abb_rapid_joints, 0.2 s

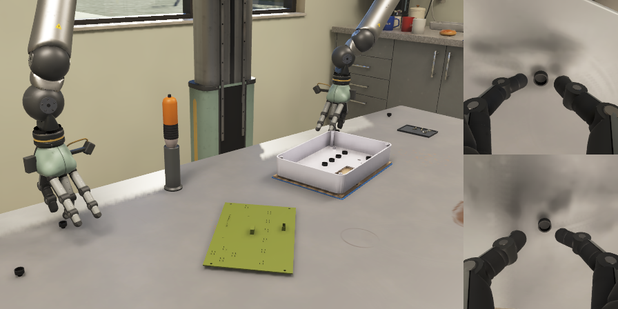R joints 51 84 -117 69 -25 16 74, 231 -705 45, 1 1 -100, 98 21 2, 30, tips 0 -25 145, 23 103 129, 0 23 146, -23 103 129. L joints 41 66 -115 122 -26 -48 46, 168 278 29, 0 -1 -100, -26 97 -1, 28, tips 0 24 145, 23 -101 131, 0 -22 147, -23 -103 129. Torso joints 885. Base. Camera 1172 -986 514, -73 58 -35, 62 78 1
T_ROB_R: MoveAbsJ [51.5,83.9,-116.6,68.8,-25.0,15.7,73.6], vmax, fine, tool0;
T_ROB_R: g_MoveTo 30.1;
T_ROB_R: Set_thumb [0.0,-24.8,145.0];
T_ROB_R: Set_index [23.0,102.7,129.0];
T_ROB_R: Set_middle [0.0,23.0,146.4];
T_ROB_R: Set_ring [-23.0,102.5,129.0];
T_ROB_L: MoveAbsJ [41.1,65.5,-114.9,122.3,-26.4,-47.5,45.9], vmax, fine, tool0;
T_ROB_L: g_MoveTo 27.7;
T_ROB_L: Set_thumb [0.0,23.6,145.3];
T_ROB_L: Set_index [23.0,-100.6,131.0];
T_ROB_L: Set_middle [0.0,-21.8,147.1];
T_ROB_L: Set_ring [-23.0,-102.8,128.8];
Set_torso [884.7];
Set_base [0.0,0.0,0.0];

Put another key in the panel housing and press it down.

T_ROB_R: g_MoveTo 30.2;
T_ROB_R: Set_thumb [0.0,-24.9,145.0];
T_ROB_R: Set_index [23.0,102.6,129.1];
T_ROB_R: Set_middle [0.0,22.7,146.3];
T_ROB_R: Set_ring [-23.0,102.6,128.9];
T_ROB_L: MoveAbsJ [42.0,64.7,-117.3,121.0,-23.6,-47.0,44.7], vmax, fine, tool0;
T_ROB_L: g_MoveTo 25.2;
T_ROB_L: Set_thumb [0.0,22.6,145.3];
T_ROB_L: Set_index [23.0,-103.6,128.0];
T_ROB_L: Set_middle [0.0,-20.3,146.1];
T_ROB_L: Set_ring [-23.0,-102.9,128.7];
Set_base [0.1,0.0,0.0];
